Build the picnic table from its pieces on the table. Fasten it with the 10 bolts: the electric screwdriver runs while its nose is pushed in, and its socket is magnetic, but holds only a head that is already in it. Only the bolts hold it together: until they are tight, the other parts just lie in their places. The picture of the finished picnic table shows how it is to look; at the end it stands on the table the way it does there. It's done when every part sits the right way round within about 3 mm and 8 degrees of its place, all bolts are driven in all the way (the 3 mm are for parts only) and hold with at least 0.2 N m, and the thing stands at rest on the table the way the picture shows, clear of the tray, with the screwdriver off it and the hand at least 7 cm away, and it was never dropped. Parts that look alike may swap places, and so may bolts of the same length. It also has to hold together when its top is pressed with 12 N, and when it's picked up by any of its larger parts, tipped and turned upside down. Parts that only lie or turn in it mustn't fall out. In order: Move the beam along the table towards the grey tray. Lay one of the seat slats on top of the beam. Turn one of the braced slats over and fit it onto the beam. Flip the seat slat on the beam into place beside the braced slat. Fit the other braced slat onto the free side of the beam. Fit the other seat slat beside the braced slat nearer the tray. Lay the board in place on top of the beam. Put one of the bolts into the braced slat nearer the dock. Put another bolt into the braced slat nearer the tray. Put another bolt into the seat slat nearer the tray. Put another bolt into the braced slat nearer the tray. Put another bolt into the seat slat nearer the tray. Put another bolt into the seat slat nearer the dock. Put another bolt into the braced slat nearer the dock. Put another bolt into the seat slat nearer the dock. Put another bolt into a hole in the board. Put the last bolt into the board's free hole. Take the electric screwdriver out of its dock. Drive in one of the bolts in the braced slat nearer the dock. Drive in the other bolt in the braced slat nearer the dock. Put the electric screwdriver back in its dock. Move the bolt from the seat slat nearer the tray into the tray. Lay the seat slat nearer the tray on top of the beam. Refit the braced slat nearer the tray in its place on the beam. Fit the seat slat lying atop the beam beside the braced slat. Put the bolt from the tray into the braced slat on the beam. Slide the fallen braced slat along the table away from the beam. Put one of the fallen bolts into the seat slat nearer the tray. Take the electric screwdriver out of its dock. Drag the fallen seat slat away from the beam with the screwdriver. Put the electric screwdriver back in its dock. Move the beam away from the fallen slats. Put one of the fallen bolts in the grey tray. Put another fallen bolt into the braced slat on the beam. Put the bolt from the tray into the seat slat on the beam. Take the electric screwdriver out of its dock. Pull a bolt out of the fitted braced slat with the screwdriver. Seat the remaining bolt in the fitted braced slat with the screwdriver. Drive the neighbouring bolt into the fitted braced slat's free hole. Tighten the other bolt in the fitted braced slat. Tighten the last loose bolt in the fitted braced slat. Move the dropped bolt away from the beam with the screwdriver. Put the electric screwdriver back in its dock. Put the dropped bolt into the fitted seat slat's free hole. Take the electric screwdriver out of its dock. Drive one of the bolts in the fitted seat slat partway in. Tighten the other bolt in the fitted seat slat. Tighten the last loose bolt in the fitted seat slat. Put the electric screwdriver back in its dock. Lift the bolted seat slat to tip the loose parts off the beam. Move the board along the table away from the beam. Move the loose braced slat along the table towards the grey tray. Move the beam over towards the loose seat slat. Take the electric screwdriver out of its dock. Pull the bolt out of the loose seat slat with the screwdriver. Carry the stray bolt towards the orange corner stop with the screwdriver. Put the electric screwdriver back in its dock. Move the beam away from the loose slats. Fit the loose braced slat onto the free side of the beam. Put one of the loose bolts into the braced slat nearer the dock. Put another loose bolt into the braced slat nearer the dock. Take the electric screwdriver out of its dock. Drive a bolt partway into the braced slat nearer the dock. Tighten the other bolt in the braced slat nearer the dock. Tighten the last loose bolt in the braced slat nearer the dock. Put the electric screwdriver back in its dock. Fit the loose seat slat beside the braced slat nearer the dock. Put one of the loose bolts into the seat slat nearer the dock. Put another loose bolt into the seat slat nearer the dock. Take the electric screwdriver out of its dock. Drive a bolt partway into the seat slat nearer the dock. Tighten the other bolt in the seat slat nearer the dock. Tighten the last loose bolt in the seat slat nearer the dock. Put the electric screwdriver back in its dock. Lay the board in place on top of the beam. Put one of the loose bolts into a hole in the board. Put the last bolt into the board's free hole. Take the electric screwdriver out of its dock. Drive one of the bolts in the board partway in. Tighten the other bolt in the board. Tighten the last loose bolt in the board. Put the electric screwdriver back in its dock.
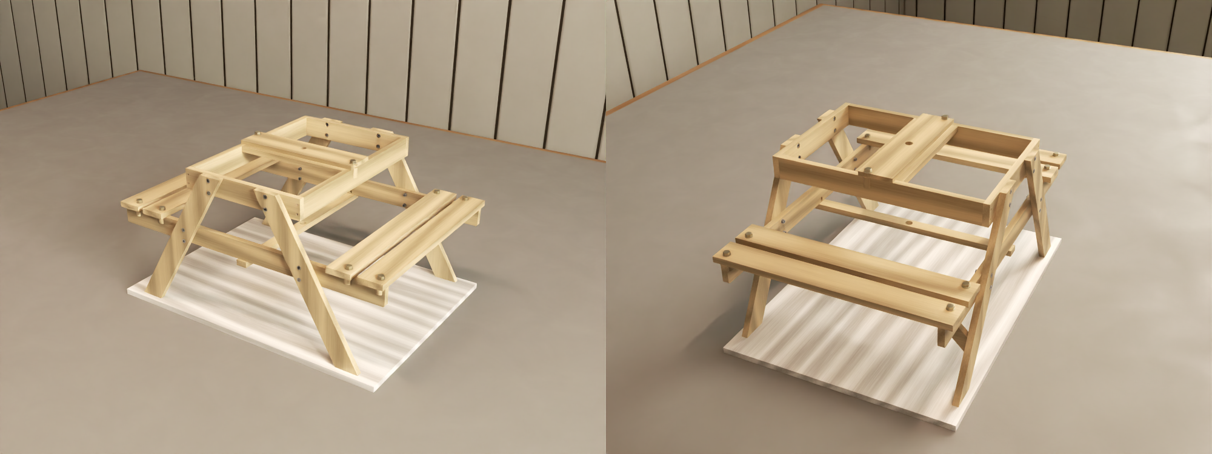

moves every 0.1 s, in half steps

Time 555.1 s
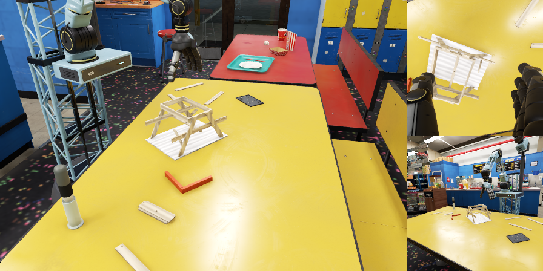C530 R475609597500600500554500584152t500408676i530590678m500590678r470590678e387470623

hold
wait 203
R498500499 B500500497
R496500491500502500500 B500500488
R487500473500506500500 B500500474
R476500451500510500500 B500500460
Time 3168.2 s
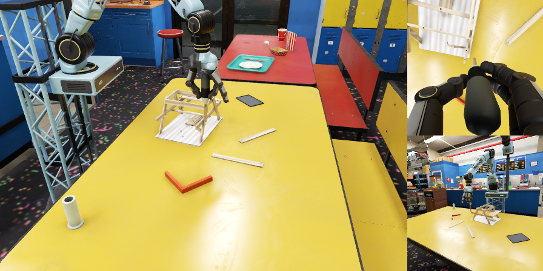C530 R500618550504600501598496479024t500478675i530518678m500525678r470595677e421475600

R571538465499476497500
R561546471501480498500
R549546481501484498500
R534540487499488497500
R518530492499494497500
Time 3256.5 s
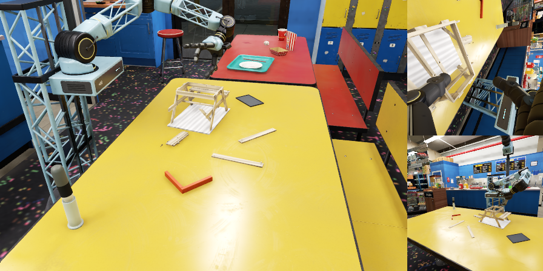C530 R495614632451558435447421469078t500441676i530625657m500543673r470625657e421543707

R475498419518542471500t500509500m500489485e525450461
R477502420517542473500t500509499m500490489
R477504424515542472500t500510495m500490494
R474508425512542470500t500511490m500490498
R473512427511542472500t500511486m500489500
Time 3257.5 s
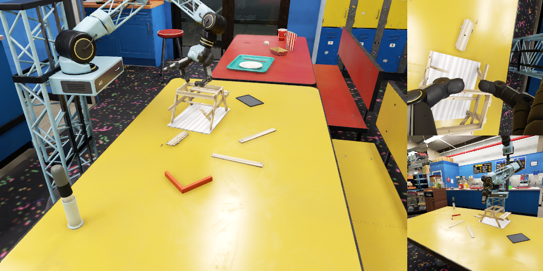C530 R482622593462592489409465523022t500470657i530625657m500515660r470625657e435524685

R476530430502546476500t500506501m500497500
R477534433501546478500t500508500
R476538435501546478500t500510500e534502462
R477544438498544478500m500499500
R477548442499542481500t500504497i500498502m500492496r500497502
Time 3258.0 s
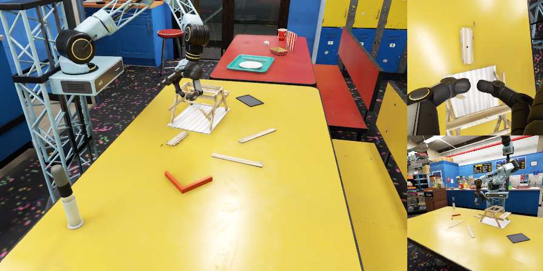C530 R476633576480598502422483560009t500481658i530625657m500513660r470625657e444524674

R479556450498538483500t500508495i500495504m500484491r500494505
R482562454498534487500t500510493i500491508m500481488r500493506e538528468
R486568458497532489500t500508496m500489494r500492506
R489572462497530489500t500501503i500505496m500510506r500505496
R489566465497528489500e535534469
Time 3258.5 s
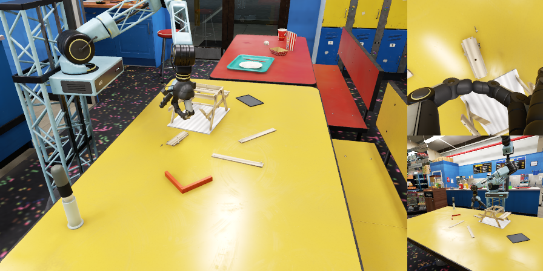C530 R472651564492600505444491582000t500485657i530620661m500506657r470620661e455531664

R489558469498524490500m500509504
R492544477499518493500
R492528485498510495500
R495514493497504496500
R497504496498502499500
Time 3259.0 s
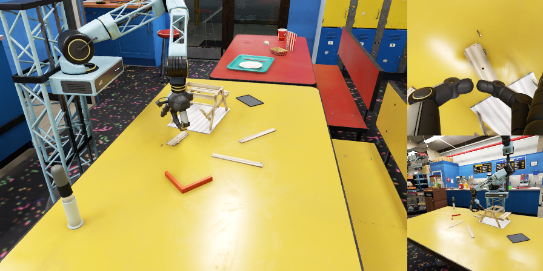C530 R471660560498600504454495588004t500485658i530623658m500513660r470624657e460536658

hold
R500500500
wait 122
Rt500498500m500502500
R499498502500498500500t500495500m500505500e500504504
R498494504502494501500t500491500m500509500
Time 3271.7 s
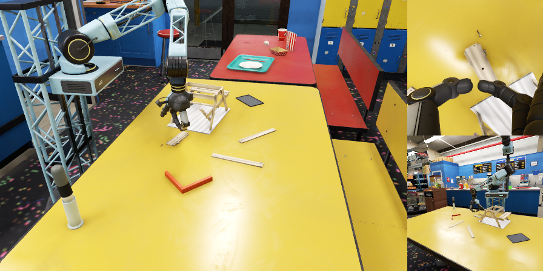C530 R470659560497600505453495588010t500483658i530623658m500516660r470624657e460536659

R497490505503488504500t500489501m500511500
R496490507502482505500t500487501m500512500
R495492509503478504500t500488500m500512500
R495494509501474503500t500490501m500509500e494496506
R494502506501474503500
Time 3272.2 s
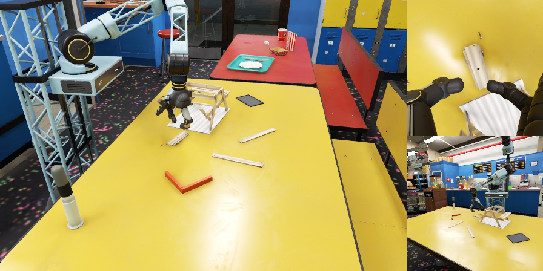C530 R469657562493600505436492577042t500467658i530623658m500532660r470625657e459534660

R494510508502474501500t500497500
R494518508501474498500
R494522508501474498500
R495528509499474497500e503510504
R497530505498476495500
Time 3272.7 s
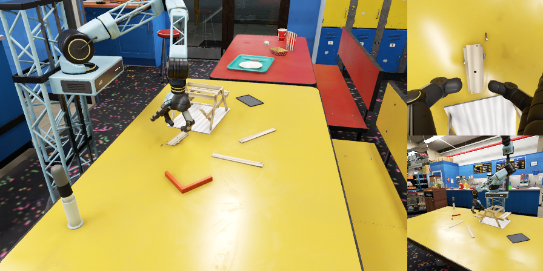C530 R468663564494600504419493559045t500465658i530623658m500533660r470625657e459535660

R496532507500480496500
R497528505499486497500
R498522504499492497500e504516505
R497514501
R498508499
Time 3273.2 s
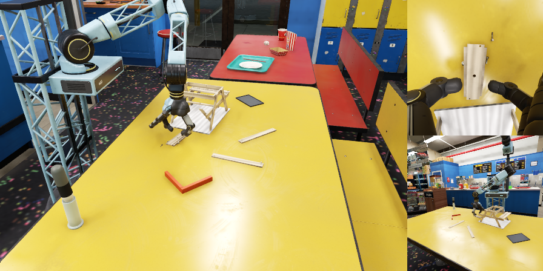C530 R467669565496600503414495551045t500465658i530623658m500533660r470625657e460538660

hold
hold
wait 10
R500502500
R500510500
R501520498
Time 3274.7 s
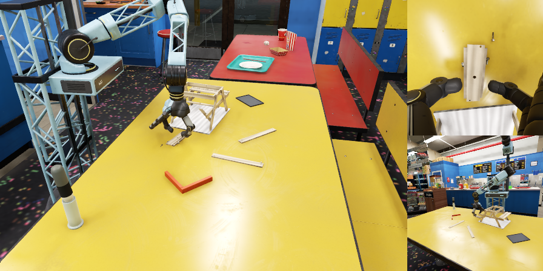C530 R467671565496600503414495551045t500465658i530623658m500533660r470625657e461539660

R501530498499500502500
R501532498
R500526500
R499516502
R500506500
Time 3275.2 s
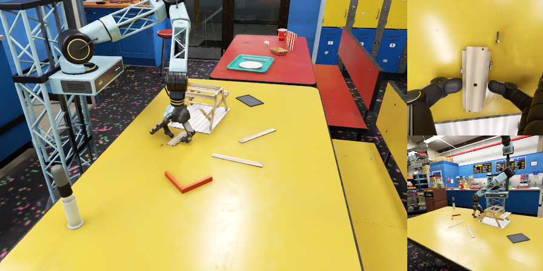C530 R467678565495600503414494551045t500465658i530623658m500533660r470625657e463543658

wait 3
Rt500499500
hold
hold
Rt500504500m500498500
Rt500507500m500495500
hold
Rt500505500m500495500
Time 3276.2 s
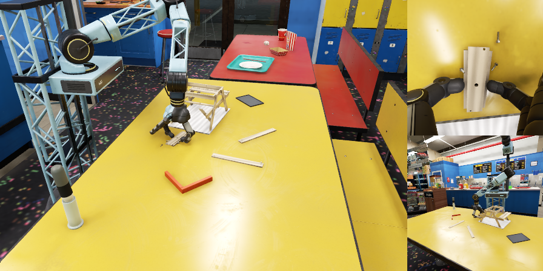C530 R467678565495600503414494551038t500469658i530623658m500531660r470625657e463543658

Rt500500499m500498499
Rt500501499i500498501m500495498r500497502
Ri500494505r500493506
Rt500503499i500492506m500495498r500492506
Ri500495504r500492506
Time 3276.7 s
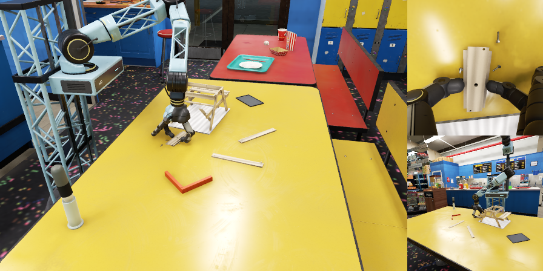C530 R467678565495600503414494551037t500469658i530613667m500530660r470617663e463543658

Ri500497502r500492506
Rr500492505
Rr500492505
Ri500501499r500492505
Rr500492505
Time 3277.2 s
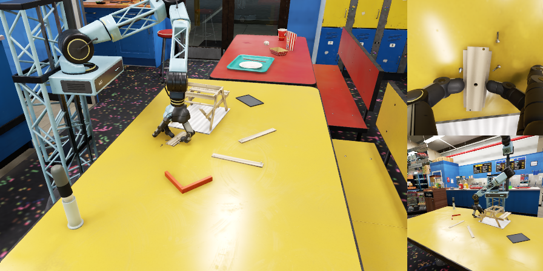C530 R467678565495600503414494551037t500469658i530609670m500530660r470607670e463543658

Rr500492504
Rr500494503
Rr500494503
hold
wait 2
R500500500m500495499
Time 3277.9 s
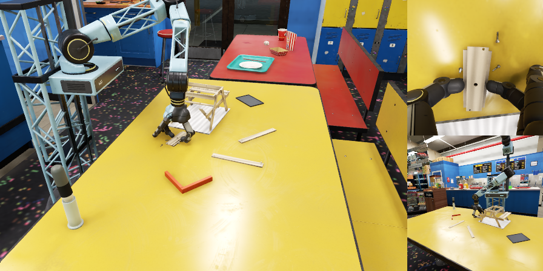C530 R467677565494600503414493551037t500469658i530607671m500530660r470605671e463543658

R500496500e496502507
R500492500
R500486500
R500478500
R498474499
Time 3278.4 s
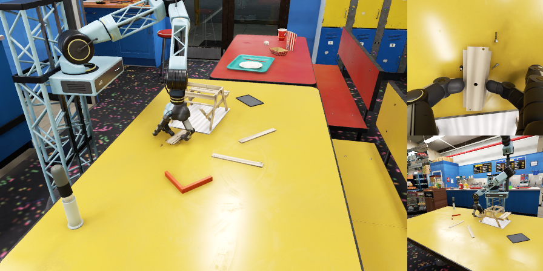C530 R467674565495600503414494551037t500469658i530606671m500529660r470600673e462541659

R500474500
R500478500
R500484500e494494506
R500490500
hold
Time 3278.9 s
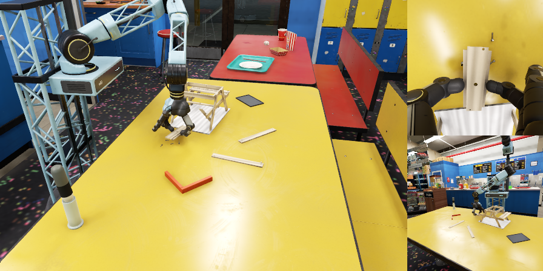C530 R467669565495600503414494551037t500469658i530606671m500529660r470600673e460538660

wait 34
Rm500495498
hold
hold
hold
hold
hold
hold
hold
hold
hold
hold
hold
hold
hold
hold
hold
R500496500
R500492500
R497486496
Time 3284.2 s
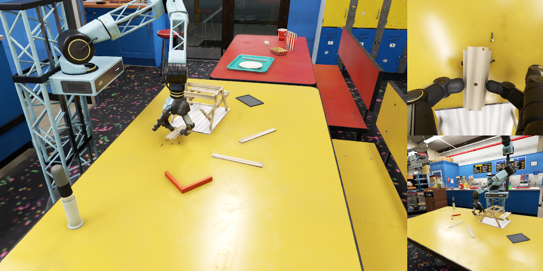C530 R467668565495600503414494551037t500469658i530606671m500529660r470600673e460537660

R493480492
R486478479501500503500
R477484463503502504500e514500469
R466494445503504504500
R456502433503504506500
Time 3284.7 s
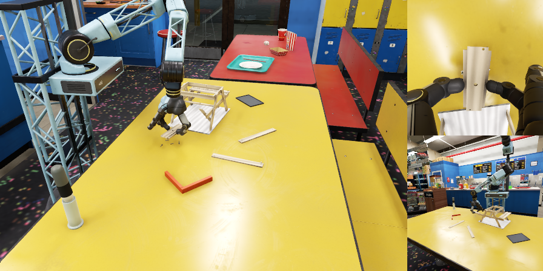C530 R462664557493600504415492552037t500469658i530606671m500529660r470600673e462536654

R451508426e536516424
R446512423503500504500
R445510425e531518417
R447508426
R450510428498500499500e521514418
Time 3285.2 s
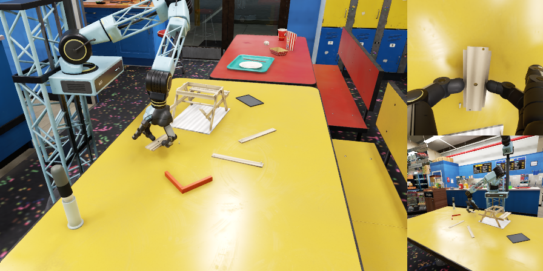C530 R448667537490599506416489553037t500469658i530606671m500529660r470600673e471539631

R450510428499498497500
R452514433497498496500e515514422
R459518444497498496500
R473524461496498498500
R485528476e508524472
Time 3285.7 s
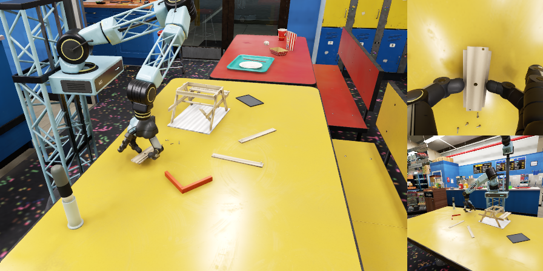C530 R437671521493600505414492551037t500469658i530606672m500529660r470600673e474543611

R494526490498500499500
R499518497
R498510499
R498506499
R500502500
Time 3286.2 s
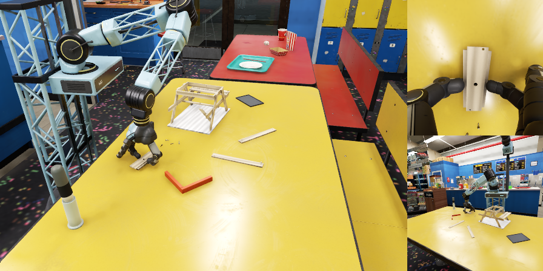C530 R436676519494600504414492551037t500469658i530606672m500529660r470600673e475546608

hold
hold
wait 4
R498502499
R498504499498500499500
R500506500
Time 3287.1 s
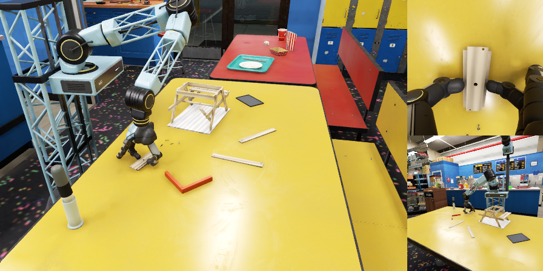C530 R436677519494600504414493551037t500469658i530606672m500529660r470600673e476547608

R500506500499500497500
R501506498
hold
hold
hold
hold
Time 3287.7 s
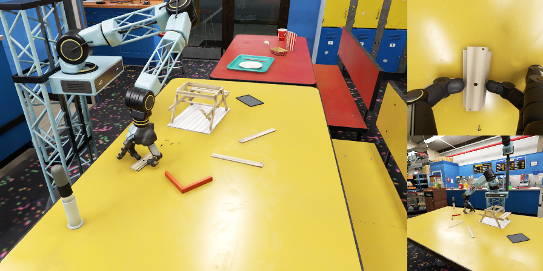C530 R436677519494600504415493551037t500469658i530606671m500529660r470602673e476547608

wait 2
Rt500502499i500503498m500497498r500499501
Rt500501500i500501499m500499500r500499500
Rt500499500i500501500m500501500r500499500
Rr500499500
Rt500498500m500502500r500500501
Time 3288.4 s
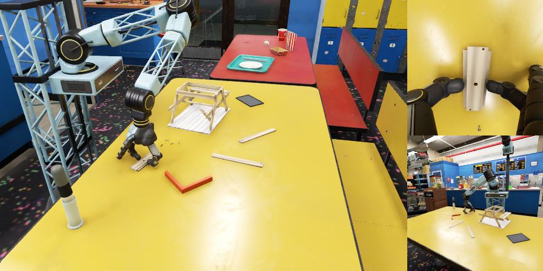C530 R436677519494600504415493551038t500469658i530607671m500530660r470602672e476547608

Rt500498500i500502499r500500501
Rt500496500i500504498m500504500r500501500
Rt500496500i500501500
Rr500501499
hold
Ri500499501
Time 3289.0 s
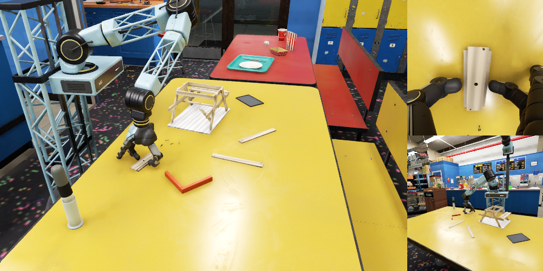C530 R436677519494600504415493551046t500464658i530608670m500534660r470603672e476547608

Ri500498501
R499500502i500499501
R499490502i500498501e499498511
R500480500i500499501
R500466500i500505497r500505497
R500460500i500512492r500512492
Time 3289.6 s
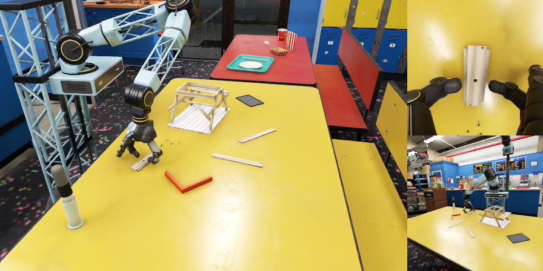C530 R436674519495600503414494551047t500464658i530607671m500534660r470603672e475544609

R500466500i500508494r500516489
R500476500i500507495r500515490
Ri500509492r500510493
Ri500508493r500505496
R500500500i500505496r500502498
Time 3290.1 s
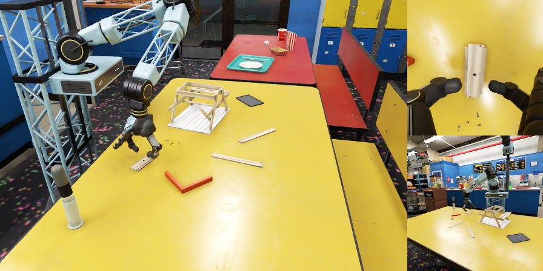C530 R436668519495600503414494551047t500464658i530619662m500534660r470623659e473540611

Ri500503497r500503498
Ri500505496r500504496
Rr500502498
Rr500501499
hold
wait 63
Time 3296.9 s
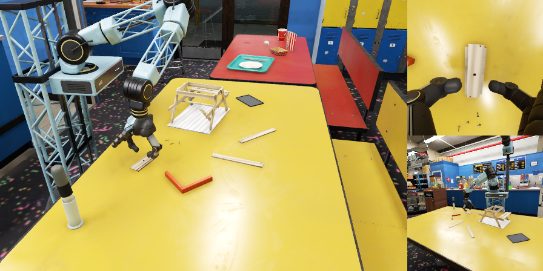C530 R436668519495600503414494551047t500464658i530624657m500534660r470624657e473540611

R505500503500496500500t500502500m500496500e502508508
R515500506502490501500t500505500m500495500
R534500513504480502500t500509500m500495500
R553500519505468503500t500506500m500495500
R572500527508456502500t500505500m500495500e496498537
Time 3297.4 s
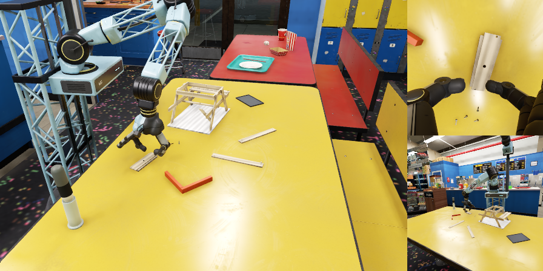C530 R445668522493600505406491534034t500471658i530624657m500528660r470624657e473540615

R584500534508448502500t500500499m500497499
R591498537509444500500t500505497i500496503m500490495r500495504e496496541
R594498541509442500500t500511495i500493506m500482491r500493506
R592500540509442500500t500512495i500493506m500481491r500493506
R592500540507444499500t500509497i500492506m500489496r500492506e493498530
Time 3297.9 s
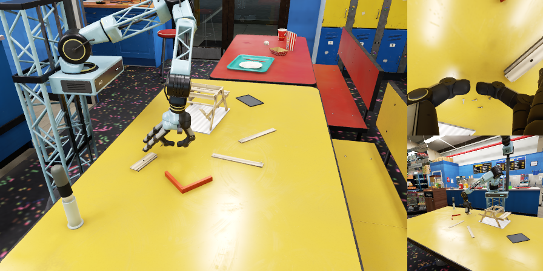C530 R470668533488599508403489480005t500481654i530618663m500509652r470618663e472539625

R593496538508444498500t500494504i500506495m500513508r500506495
R591496537508444498500m500517509e494500524
R589496536506444497500
R590500539506444497500
R591498537505444496500t500498500e500500513
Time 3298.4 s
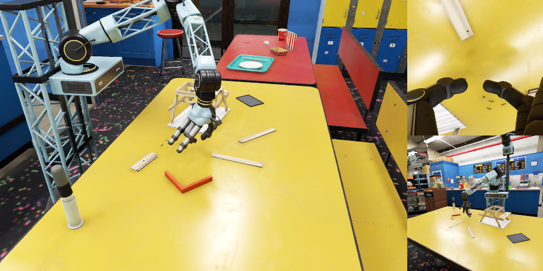C530 R495667543485599507427494432027t500474658i530625657m500524660r470624657e470539632

R590500535505444496500
R591500537504444493500e499504511
R592498540504444493500
R592498540504446493500
R592498536502446492500e503506504
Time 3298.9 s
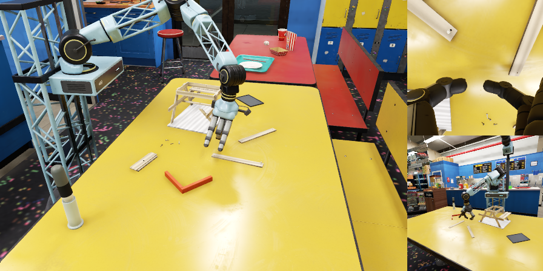C530 R520666554487599503471499404028t500474658i530625657m500524660r470624657e470541634

R589502534502446492500
R589502536500446491500
R588500538500446491500e502510501
R587498542500446491500
R585500541499448488500
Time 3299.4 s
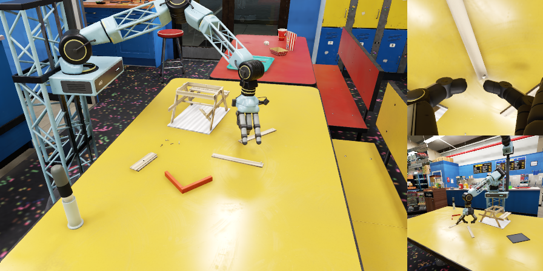C530 R544667564494600498523499403028t500474658i530625657m500525660r470624657e472544634

R585502536498450487500e504514500
R575506533498456490500
R562510529498464492500
R542510518498476492500
R522510510500488496500
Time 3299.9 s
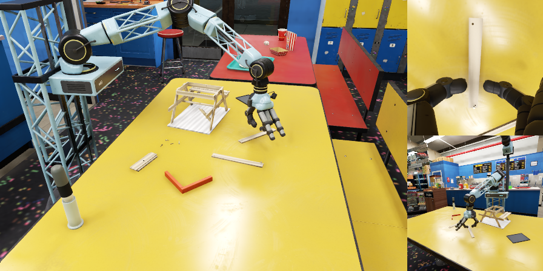C530 R561669572502600495554495416028t500474658i530625657m500525660r470624657e473549633

R507508504502496496500
R501504498
hold
hold
hold
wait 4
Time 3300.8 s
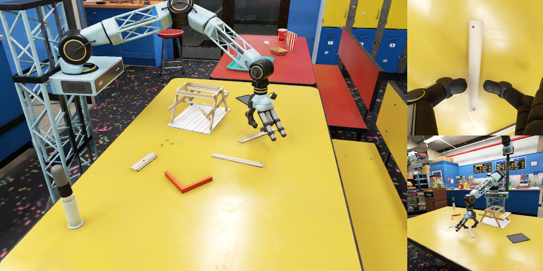C530 R561669572503600496555495416028t500474658i530625657m500525660r470624657e473549633

R498510499
R497522501499500502500
R496532500
R496534500e504522505
R496526498
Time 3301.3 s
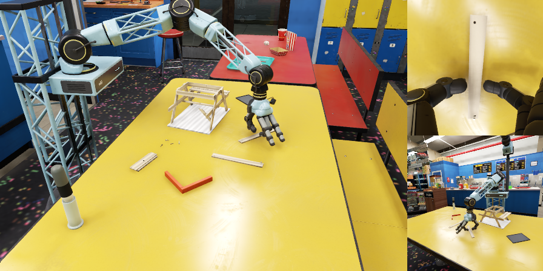C530 R560675572502600496555495416028t500474658i530625657m500525660r470624657e474553633

R499516497
R501506498
hold
R500500500t500503500m500498500
Rt500506500m500495500
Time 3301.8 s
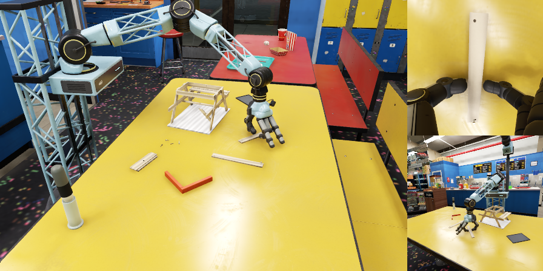C530 R560678571502600495555495416026t500475658i530625657m500524660r470624657e475554633

hold
Rm500495500
Rt500499500m500495500
Ri500499500m500497499r500499501
Rt500501498i500496504m500496497r500495505
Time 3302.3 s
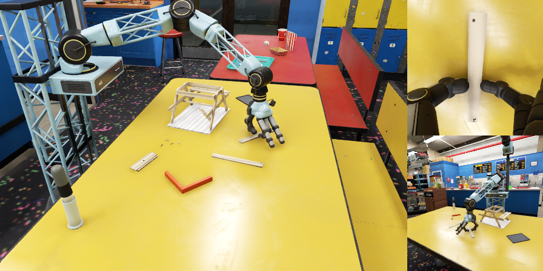C530 R560678571502600495555495416019t500477658i530623658m500519660r470624657e475554633

Ri500493506r500493506
Rt500504499i500492506m500496499r500492507
Ri500492506m500496499r500493506
Ri500492506r500495503
Rt500503499i500492505r500496503
